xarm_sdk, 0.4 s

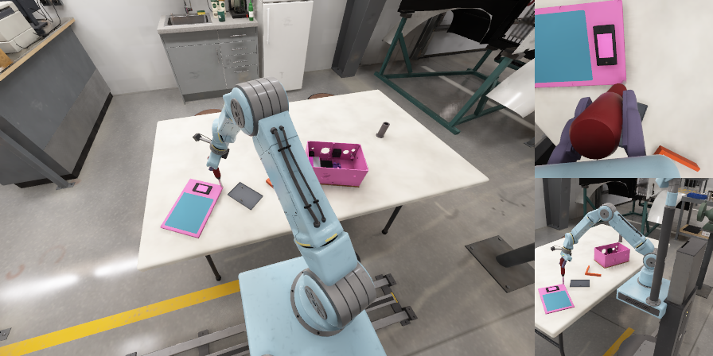R 641 239 953, 21 37 -91, 93 -37 6, 34. Base. Camera 14 165 1566, 61 -16 -78, -25 -97 0
arm.set_servo_cartesian([640.6, 239.3, 953.0, 176.2, -24.9, 70.1])
arm.set_gripper_position(404)
base.move(0.0, 0.0, 0.0)

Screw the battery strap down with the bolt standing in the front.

arm.set_servo_cartesian([640.5, 235.4, 954.0, 176.3, -25.1, 62.6])
arm.set_gripper_position(289)
base.move(0.0, -0.2, 0.0)
